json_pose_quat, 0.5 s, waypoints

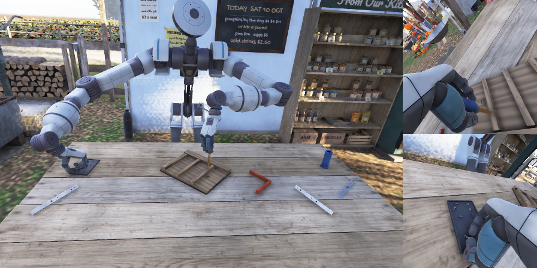R 628 -602 8, -2 -5 -100, -63 78 -3, 0, tips 24 45 133, 27 72 135, 9 54 93. L 655 88 166, -4 18 -98, -91 41 11, 21, tips 20 -31 153, 33 -74 154, 8 -71 155. Base. Camera 1712 -74 750, -90 10 -43, 8 100 5
{"right": {"position": [0.628, -0.602, 0.008], "rotation": [0.019, 0.334, -0.942, 0.021], "gripper": 0.000, "thumb": [0.024, 0.045, 0.133], "index": [0.027, 0.072, 0.135], "middle": [0.009, 0.054, 0.093]}, "left": {"position": [0.655, 0.088, 0.166], "rotation": [0.032, -0.537, 0.839, 0.086], "gripper": 0.021, "thumb": [0.020, -0.031, 0.153], "index": [0.033, -0.074, 0.154], "middle": [0.008, -0.071, 0.155]}, "base": [0.000, 0.000, 0.000]}

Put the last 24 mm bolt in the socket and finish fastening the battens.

{"right": {"position": [0.625, -0.603, 0.001], "rotation": [0.019, 0.338, -0.941, 0.023], "thumb": [0.024, 0.046, 0.133]}, "left": {"position": [0.655, 0.088, 0.167], "gripper": 0.006, "thumb": [0.022, -0.060, 0.144], "index": [0.030, -0.059, 0.149], "middle": [0.008, -0.060, 0.150]}}
